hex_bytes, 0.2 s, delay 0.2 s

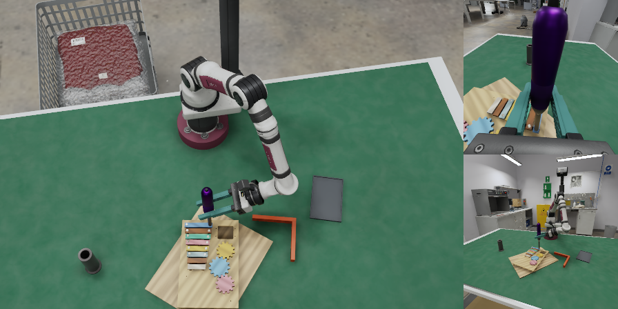R -93 1353 607, -93 35 -15, -16 0 99, 30. Camera 1504, -1 87 50, 100 1 0

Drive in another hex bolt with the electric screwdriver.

800800800800800800FFF
